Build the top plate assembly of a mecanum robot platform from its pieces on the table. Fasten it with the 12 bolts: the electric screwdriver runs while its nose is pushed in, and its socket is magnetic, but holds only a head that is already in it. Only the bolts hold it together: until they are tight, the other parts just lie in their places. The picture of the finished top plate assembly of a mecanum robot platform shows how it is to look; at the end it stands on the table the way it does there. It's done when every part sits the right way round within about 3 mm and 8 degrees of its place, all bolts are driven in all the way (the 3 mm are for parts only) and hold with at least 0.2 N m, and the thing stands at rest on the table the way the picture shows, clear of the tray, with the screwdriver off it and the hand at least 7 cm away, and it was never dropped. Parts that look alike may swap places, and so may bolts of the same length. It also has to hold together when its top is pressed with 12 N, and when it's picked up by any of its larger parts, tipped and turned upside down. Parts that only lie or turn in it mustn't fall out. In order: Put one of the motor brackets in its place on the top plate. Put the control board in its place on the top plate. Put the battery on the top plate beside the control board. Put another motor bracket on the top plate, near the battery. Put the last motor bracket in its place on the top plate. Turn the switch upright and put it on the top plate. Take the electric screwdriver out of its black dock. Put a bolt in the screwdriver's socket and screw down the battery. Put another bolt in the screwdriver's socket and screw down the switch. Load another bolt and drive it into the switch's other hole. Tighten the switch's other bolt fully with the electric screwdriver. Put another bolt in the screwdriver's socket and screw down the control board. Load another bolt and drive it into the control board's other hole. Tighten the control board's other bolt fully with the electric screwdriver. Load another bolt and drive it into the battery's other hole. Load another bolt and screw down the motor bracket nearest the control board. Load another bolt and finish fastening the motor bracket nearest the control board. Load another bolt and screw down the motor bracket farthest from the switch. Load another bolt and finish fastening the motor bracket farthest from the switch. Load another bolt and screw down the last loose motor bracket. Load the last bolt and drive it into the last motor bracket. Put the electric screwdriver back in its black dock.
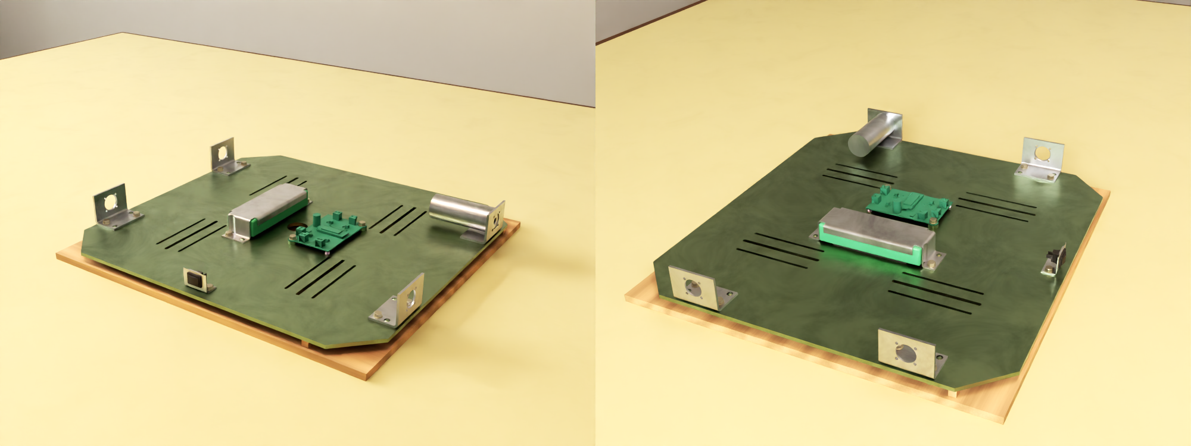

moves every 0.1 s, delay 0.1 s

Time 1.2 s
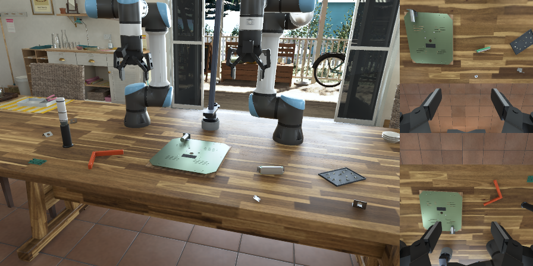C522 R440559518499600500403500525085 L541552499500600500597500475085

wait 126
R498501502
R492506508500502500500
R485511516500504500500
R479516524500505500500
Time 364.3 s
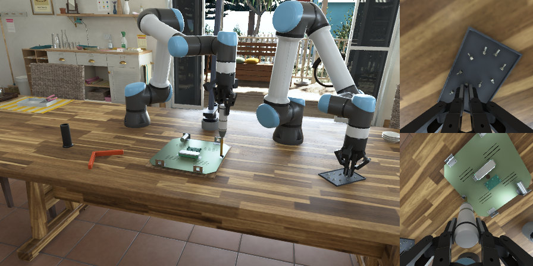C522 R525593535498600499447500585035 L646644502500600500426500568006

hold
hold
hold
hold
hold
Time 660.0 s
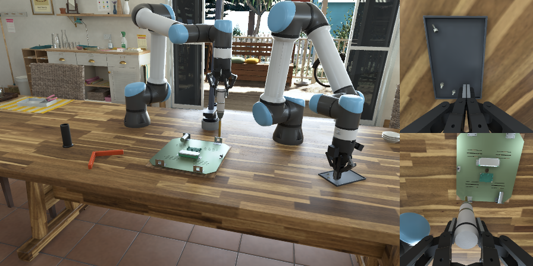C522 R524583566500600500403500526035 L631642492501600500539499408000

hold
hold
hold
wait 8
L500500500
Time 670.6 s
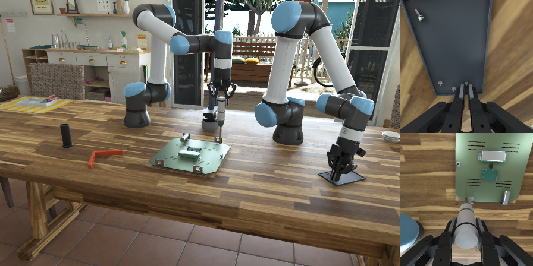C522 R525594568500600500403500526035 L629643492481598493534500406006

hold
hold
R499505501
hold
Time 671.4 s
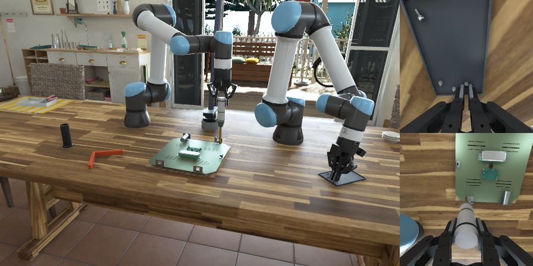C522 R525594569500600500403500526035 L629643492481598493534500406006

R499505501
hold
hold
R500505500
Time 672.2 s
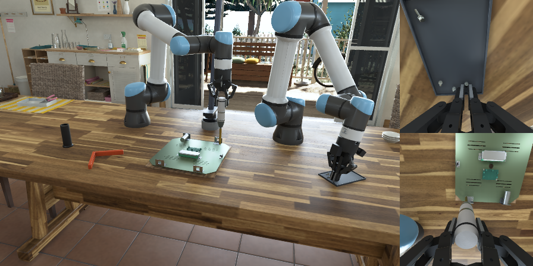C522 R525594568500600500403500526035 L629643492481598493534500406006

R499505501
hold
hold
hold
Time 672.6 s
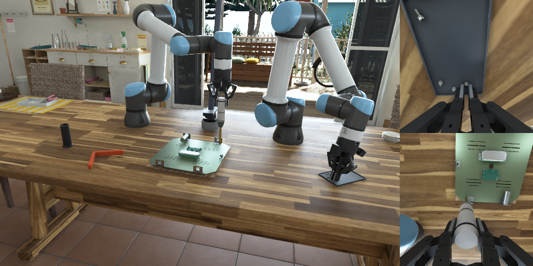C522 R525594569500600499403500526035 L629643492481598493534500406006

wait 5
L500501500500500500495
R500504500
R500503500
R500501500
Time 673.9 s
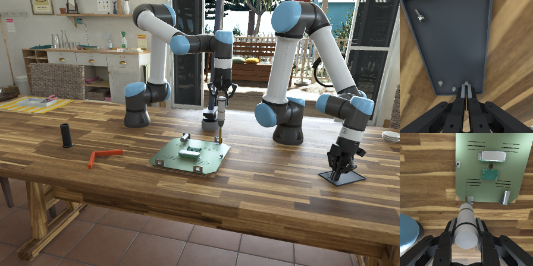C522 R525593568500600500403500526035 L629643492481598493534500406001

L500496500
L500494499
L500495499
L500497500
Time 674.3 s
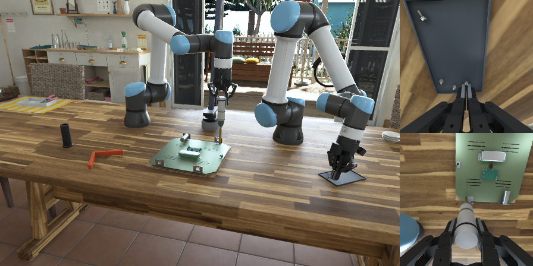C522 R525593568500600500403500526035 L629642492481598493534499406001

hold
hold
hold
hold
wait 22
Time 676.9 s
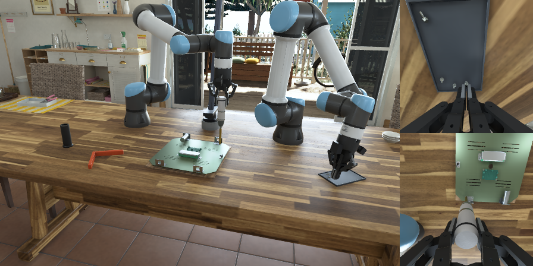C522 R525593568500600500403500526035 L629641492481598493534500406001

hold
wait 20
R500499500 L499494500500499500500
R500497500 L498485501501498501500
R500490500 L493483504503495503500
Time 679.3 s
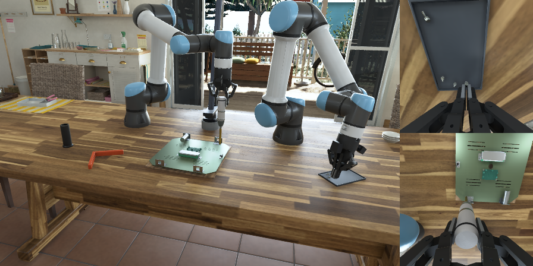C522 R525593568500600500403500526035 L629638492481598493536500407001

R500481500 L487491507506490507500
R504474494500504500500 L483496509507487509500
R510472484500509500500 L482498510508486509500
R516474476500513500500 L481497510509486509500
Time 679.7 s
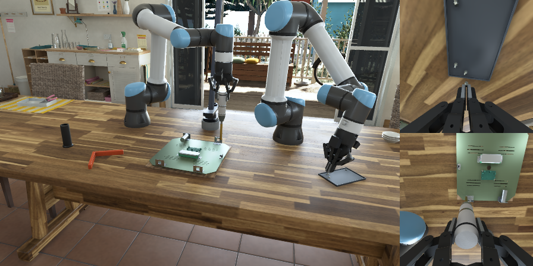C522 R527584565500600500405500532035 L622635496471596497551513415001

R520480472500516500500 L482498510510487508500
R521485470500517500500 L482499510510487508500
R521486469500517500500 L482499510510486508500
R521485470500517500500 L481497509510487508500
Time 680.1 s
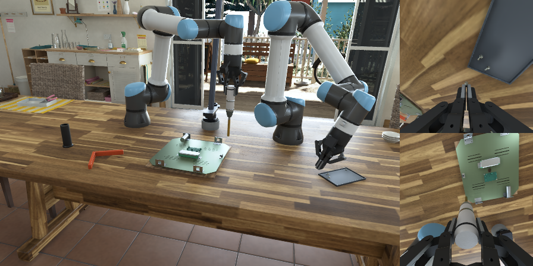C522 R535577555499600500414499551035 L615635499462592503563529428001

R521485471499517500500 L481497510511487507500
R520484471499517499500 L481498510511487507500
R520485471500517499500 L482498510512487507500
R518487473500516500500 L482498509512487507500
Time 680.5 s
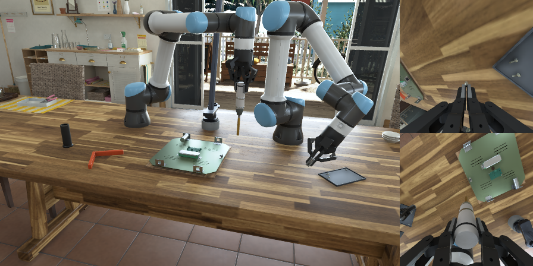C522 R544571542499600500430500572035 L607634504451587509572546447001

R515491477500514500500 L482498509512488506500
R511496483499510500500 L482497509512488506500
R507504490500505500500 L482497510513488505500
R503508496500502499500 L483497510513488505500
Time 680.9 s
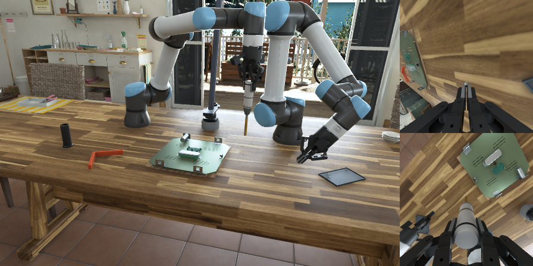C522 R550568533499600500444500583035 L599633508442580514575559471001

R500507499 L484498509513488505500
R499504500 L484498509514489505500
R500502500 L483498508514489505500
R500501500 L483498508514489504500
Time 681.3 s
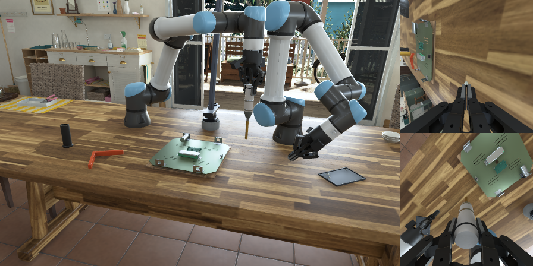C522 R550571533500600500445500584035 L592632512434573518573568497001

L484498508514489504500
L484498509514489504500
L483498509514490504500
L483498509515490503500
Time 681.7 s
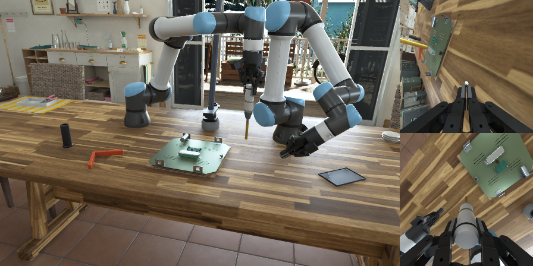C522 R550572533500600500445500584035 L584631515426564521568570524001

L484498509515490503500
L484498509516491503500
L484498508515491503500
L484499508516491503500
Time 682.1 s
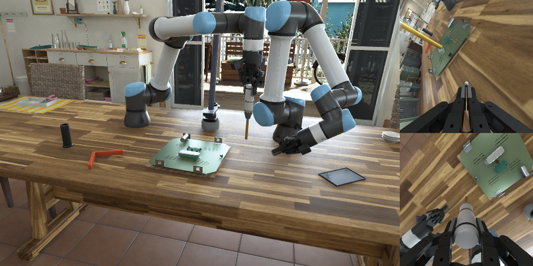C522 R550572533500600500445500584035 L577630519421556524560564548001

L484498508516491502500
L485498508516491502500
L485497509516491502500
L484498509516492502500
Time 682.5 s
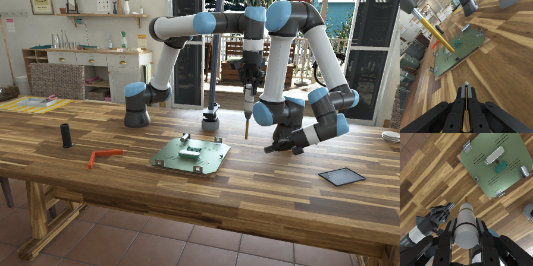C522 R550572533500600500445500584035 L570629523416547525550551570001

L484498508516492502500
L484498508516493502500
L485498508516493502500
L485498508517493501500
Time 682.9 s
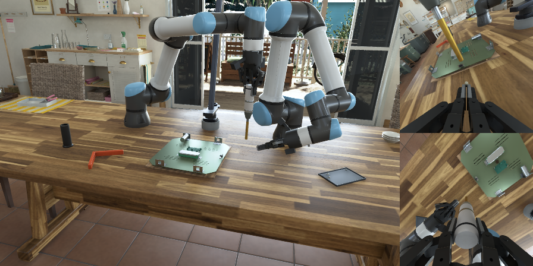C522 R550572533500600500445500584035 L563628526412539526540533586001

L485498507517493501500
L485498507515494501500
L486498507514494501500
L490498506511495501500
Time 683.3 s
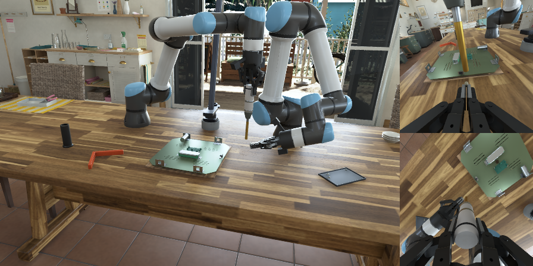C522 R550572533500600500445500584035 L556627529409531526531512594001

L494499504508497501500
L496500502505498501500
L497500501503499500500
L498500501502499500500
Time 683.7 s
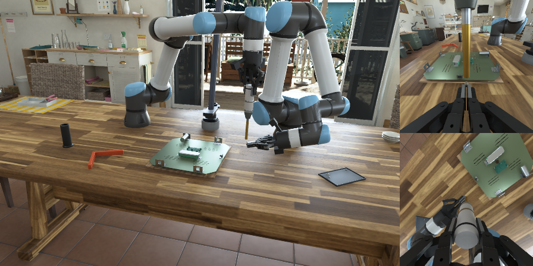C522 R550572533500600500445500584035 L554627531407527525526502597001

L499500501
hold
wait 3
L500500500501500500500
hold
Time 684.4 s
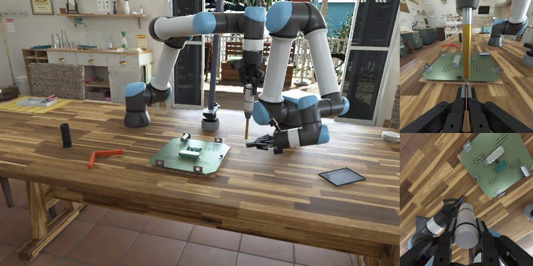C522 R550572533500600500445500584035 L553627531407527524526500597001

L500500500500500500500
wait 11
R500500500
R499502500
R499503500
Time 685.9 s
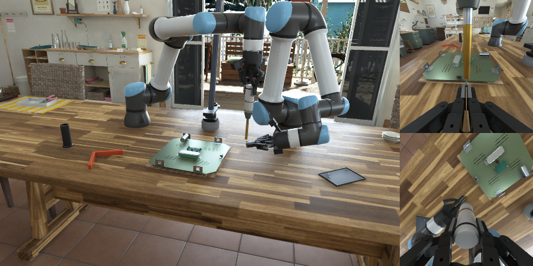C522 R550572533500600500445500584035 L553627531407527525525500597001

R499503500
R499503500
R499503500
R500501499
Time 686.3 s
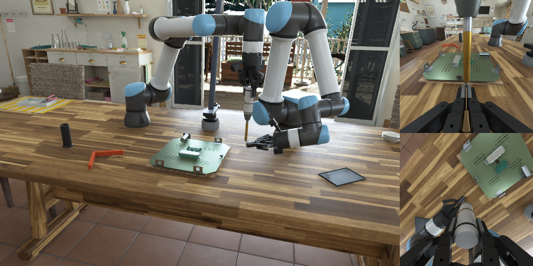C522 R549574533500600500445500584035 L553627531407527525525500597001

R501500499
R502501500 L500499500
hold
R502501500
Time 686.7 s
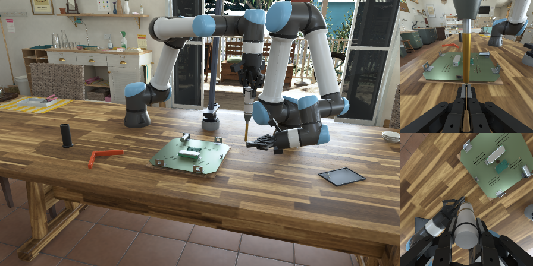C522 R550574532500600500445500584035 L553627531407527525525500597001

hold
R502501499 L500499500
hold
hold
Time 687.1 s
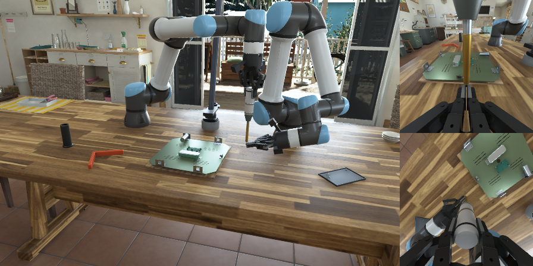C522 R550574532500600500445500584035 L553627531407527525525500597001

R501500500
hold
hold
hold
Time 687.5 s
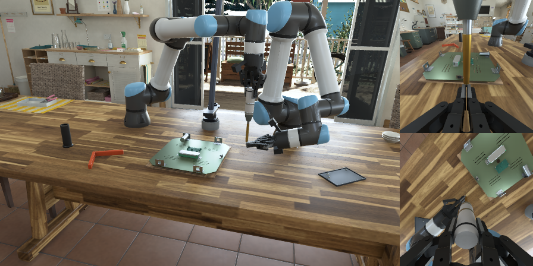C522 R551574532499600500445500584035 L553627531407527525525500597001

R500500500499499500500
R500499500499496500500
R500499500500492500500
R500499500500487500500
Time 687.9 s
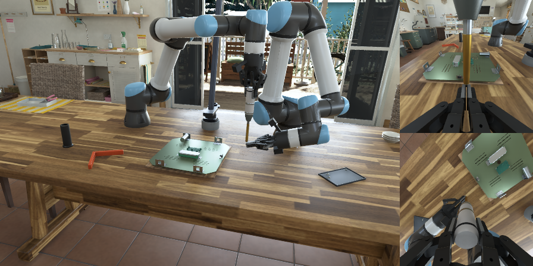C522 R551574532499600500442500581035 L553627531407527524525500597001

R500499500500483499500
R499499500500482499500
R500500500500481500500
R500500500499481500500
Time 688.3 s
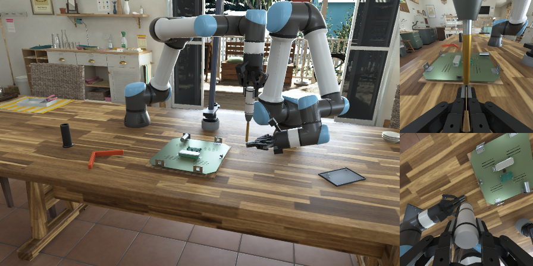C522 R551574532500600500423500564035 L553627531407527525525500597001

R500500500500482500500
R499499500500482500500
R500499500500481500500
R500499500499481500500
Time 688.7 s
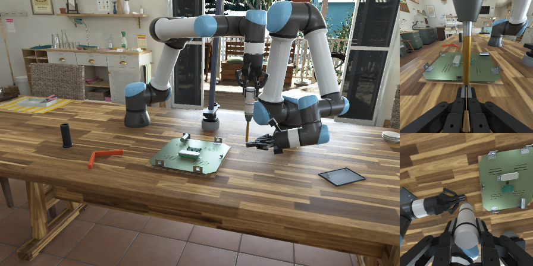C522 R550574532499600500407500537035 L553627531407527524525500597001

R500499500500481500500
R500498500500482500500
R500498500500482500500
R500498501499482500500
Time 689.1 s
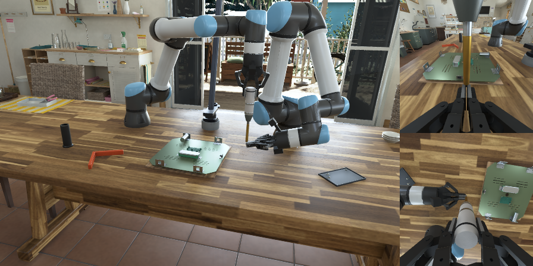C522 R550574533499600500401499513035 L553627531407527524525500597001

R499499500499482500500
R499499500500481500500 L500500500500500498500
R499499499500481500500 L500499500499500496500
R500499500500482500500 L501498500498500495500
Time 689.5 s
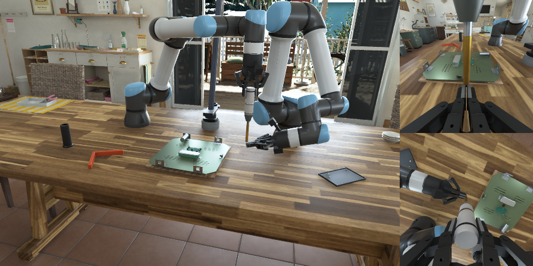C522 R550574533500600499402499481035 L553627531408530524525500597001

R499500500500482500500 L501499500498500494500
R499500500499484500500 L501499500498500493500
R499500500499486500500 L500498500498500494500
R499500500500490500500 L500499500499500495500
